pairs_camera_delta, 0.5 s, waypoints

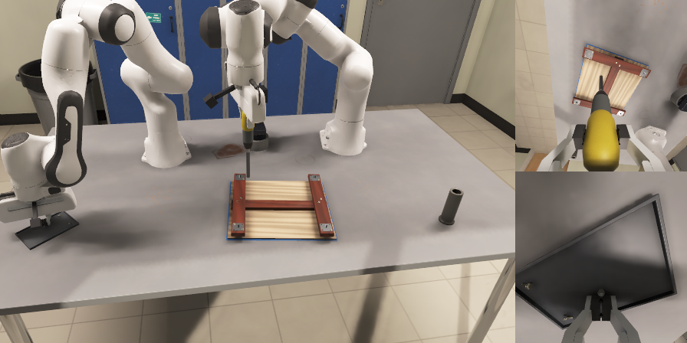R -642 152 1201, -2 84 54, -92 19 -33, 2. L -28 -138 1048, 1 83 56, -33 -53 78, 34. Camera 1576, 2 -84 -55

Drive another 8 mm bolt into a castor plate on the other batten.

R: position x=+9 y=-18 z=-14 rotation rx=+0.7 ry=-0.8 rz=-2.3 grip=-2 | L: position x=+0 y=-1 z=+0 grip=-34
